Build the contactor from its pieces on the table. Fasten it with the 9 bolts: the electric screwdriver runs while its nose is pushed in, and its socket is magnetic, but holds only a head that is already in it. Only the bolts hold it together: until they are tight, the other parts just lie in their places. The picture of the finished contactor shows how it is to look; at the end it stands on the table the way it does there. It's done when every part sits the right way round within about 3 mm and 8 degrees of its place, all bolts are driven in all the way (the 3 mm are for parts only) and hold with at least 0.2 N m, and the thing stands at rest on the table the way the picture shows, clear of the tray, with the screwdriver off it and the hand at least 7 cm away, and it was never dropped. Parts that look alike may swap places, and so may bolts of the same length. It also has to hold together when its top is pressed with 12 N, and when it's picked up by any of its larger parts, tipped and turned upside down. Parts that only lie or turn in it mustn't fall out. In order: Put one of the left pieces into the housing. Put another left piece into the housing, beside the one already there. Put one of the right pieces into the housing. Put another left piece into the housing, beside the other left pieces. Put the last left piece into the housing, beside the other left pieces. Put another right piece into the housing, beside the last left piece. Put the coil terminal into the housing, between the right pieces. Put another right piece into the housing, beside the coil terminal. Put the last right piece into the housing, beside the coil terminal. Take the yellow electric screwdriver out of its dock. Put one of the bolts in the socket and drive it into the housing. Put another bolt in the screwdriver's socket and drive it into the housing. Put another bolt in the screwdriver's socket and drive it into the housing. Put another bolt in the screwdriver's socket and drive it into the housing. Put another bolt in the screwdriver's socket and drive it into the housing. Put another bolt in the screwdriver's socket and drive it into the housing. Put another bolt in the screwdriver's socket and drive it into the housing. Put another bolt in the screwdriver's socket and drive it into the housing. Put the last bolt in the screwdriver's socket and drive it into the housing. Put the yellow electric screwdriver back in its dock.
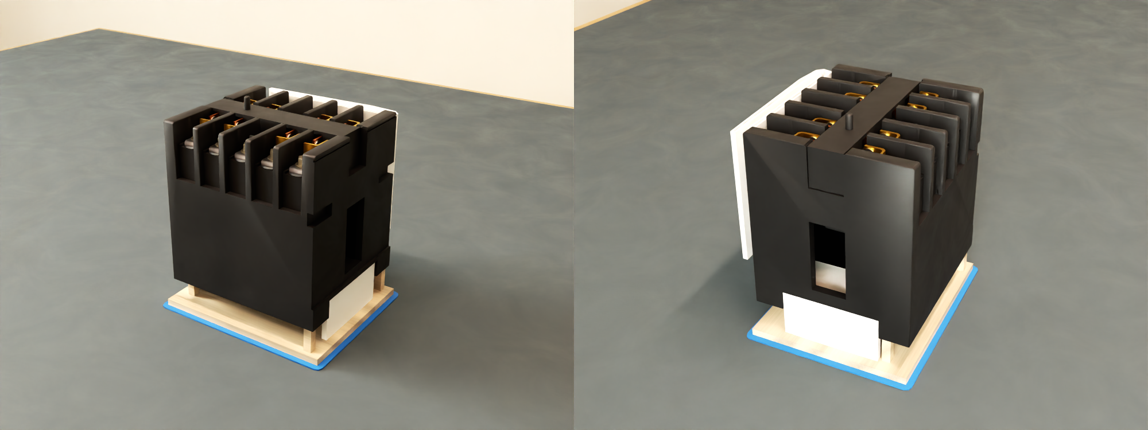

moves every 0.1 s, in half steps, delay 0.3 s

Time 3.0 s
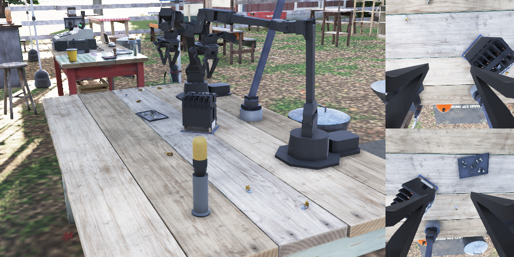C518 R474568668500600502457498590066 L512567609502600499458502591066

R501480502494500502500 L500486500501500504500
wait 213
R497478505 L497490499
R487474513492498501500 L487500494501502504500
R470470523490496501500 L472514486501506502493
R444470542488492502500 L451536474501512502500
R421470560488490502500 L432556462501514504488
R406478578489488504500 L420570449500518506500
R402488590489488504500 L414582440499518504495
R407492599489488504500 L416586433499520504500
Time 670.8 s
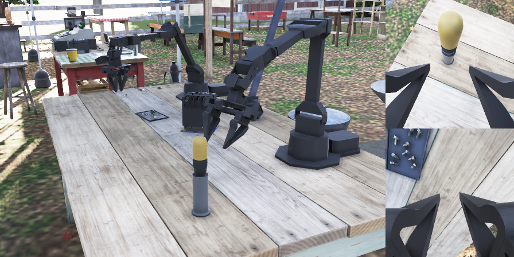C518 R411598687496600492435491424031 L518588489464585462425497566062

R429484627492586501500
R434484630492588503505
R442486634492588503500
R447488636492588503500
R454490638492590503500
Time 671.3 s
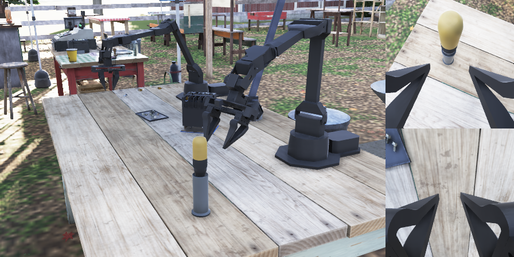C518 R397601711495600493404493475039 L518588489464585462425497566062

R461492640492590503503
R470492643492592503500
R477494645493592504500
R483492645493594504500
R492494646493594504500
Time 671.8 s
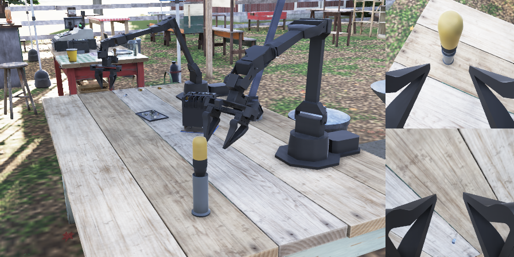C518 R388606738494600495407496536042 L518588489464585462425497566062

R500496645493594504500
R509498645493596504500
R518500646493598504500
R528500645495598504500
R534500638495596504500
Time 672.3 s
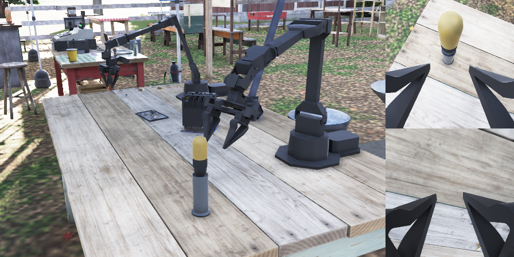C518 R387610766493600497448499585042 L518588489464585462425497566062

R538500624496588506500
R533496597497570505500
R525490568498550507500
R512484536500530506500
hold
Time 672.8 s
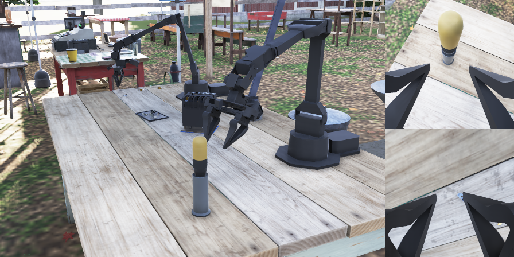C518 R394615792493600498509502600042 L518588489464585462425497566062

hold
hold
R495476504
hold
hold
hold
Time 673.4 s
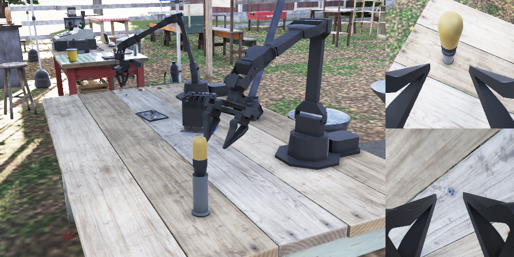C518 R396616796494600499521503598042 L518588489464585462425497566062

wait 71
R495478504500504506495
R494482506500510506500
R496490508500520506486
R501502508500534506500
R506514511500546506484
R510522511499554504500
R511524513499554504495
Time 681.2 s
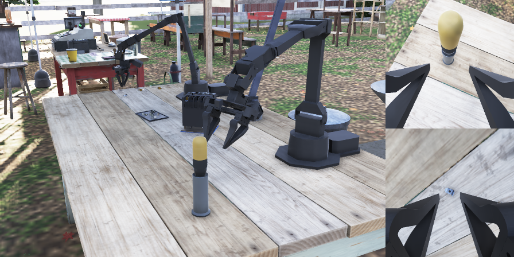C518 R396616797493600499527503596024 L518588489464585462425497566062

R510522511499548503500
R508516510501536502500
R504508507
R502500506501510502500
hold
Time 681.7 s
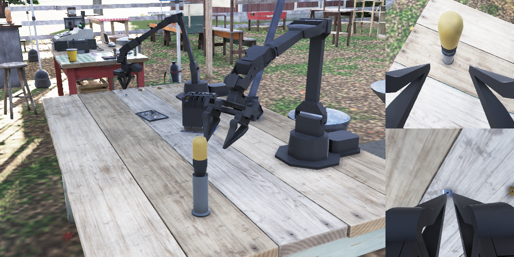C518 R398621798492600501558504582010 L518588489464585462425497566062

hold
hold
hold
hold
hold
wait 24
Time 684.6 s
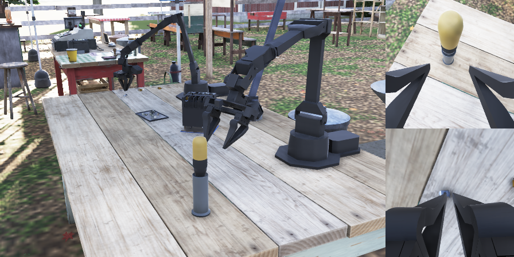C518 R399623798493600501562504578010 L518588489464585462425497566062

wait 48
R495492504
hold
hold
hold
hold
hold
hold
hold
hold
hold
hold
hold
hold
hold
hold
hold
hold
hold
hold
hold
R495492504
R495496504
R496502501
R496508501499500503500
R498514501
R498516501
R498516501
R496512501
R497508503
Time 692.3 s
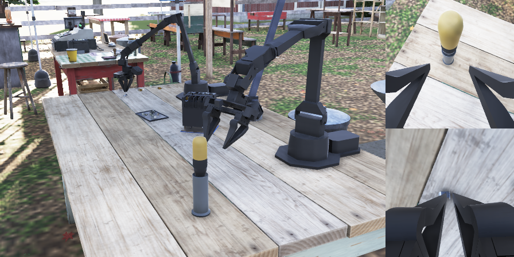C518 R399625798492600501562504578010 L518588489464585462425497566062

hold
hold
hold
R497496503
hold
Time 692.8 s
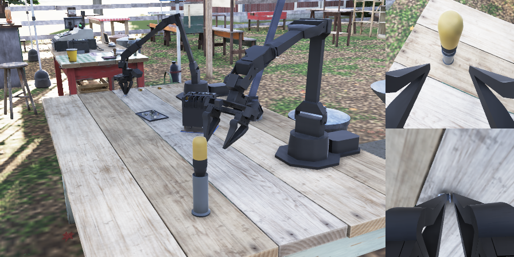C518 R399628798492600501562504578010 L518588489464585462425497566062

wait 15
R497494503501500504490
hold
R495492504
R494492502501500502500
hold
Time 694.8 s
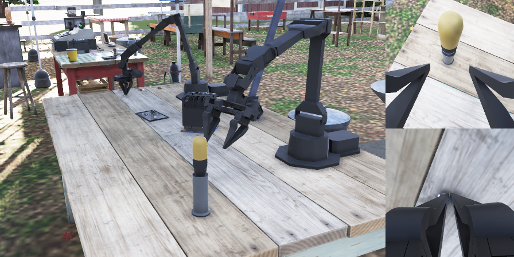C518 R399628798492600501562504578002 L518588489464585462425497566062

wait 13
R492484503501500504500
R487468504500500506500
R487452498501500508500
R492436484
R497424461500498513500
R504426425501498515500
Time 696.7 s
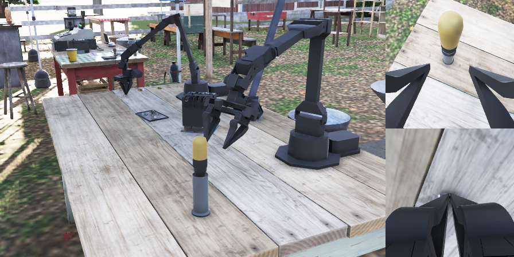C518 R400628798493600500562504578001 L518588489464585462425497566062

R517438393498496513500
R535456372497494509500
R549468363496492508500
R559478362496494506500
R565484362496494506500
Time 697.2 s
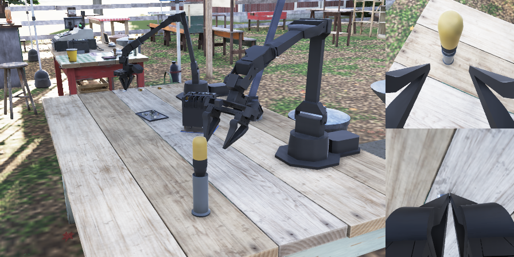C518 R402619784489599500562507578001 L518588489464585462425497566062

R574486368495494504500
R582486373495492504500
R591486381495492504500
R596488385494494502500
R600490390494494502500
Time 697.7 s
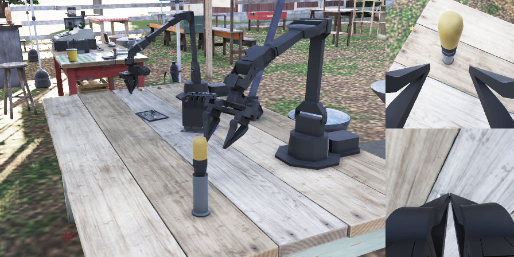C518 R416618758490599497560509580001 L518588489464585462425497566062

R603492392494494502500
R603492392494492502500
R604494389494492500500
R605494391493492498500
R607494392495492497500
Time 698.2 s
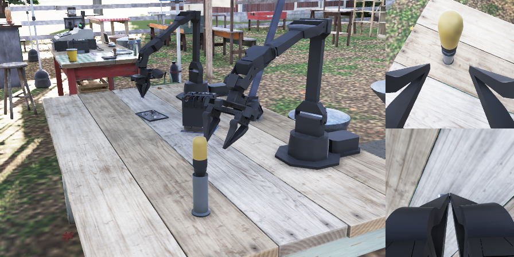C518 R436618737491599494558510581001 L518588489464585462425497566062

R610492395495492497500
R613492397497492497500
R610488395497492497500
R612486399
R617484402495494497500
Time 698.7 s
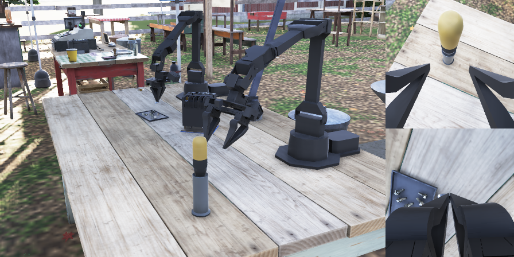C518 R458619717495600492555510583001 L518588489464585462425497566062

R622484406495494497500
R626484411497492497500
R630486416
R634488423497494499500
R640490432497494499500
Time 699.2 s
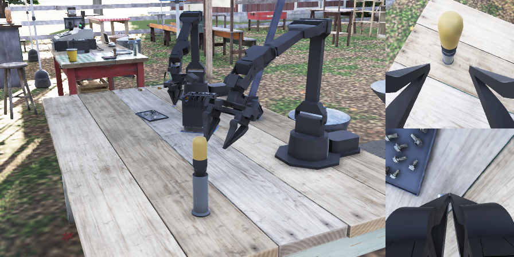C518 R481618700497600492552508585001 L518588489464585462425497566062

R645496441499494498500
R642506450501494497500
R631520462504494499500
R609530474504496501500
R578532480504498501500
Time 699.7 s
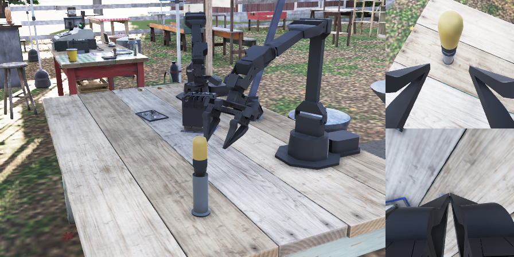C518 R508619689499600494550506586001 L518588489464585462425497566062

R546526487503498501514
R521518493500500500506
R509508495498500501509
R504500494
R503498497
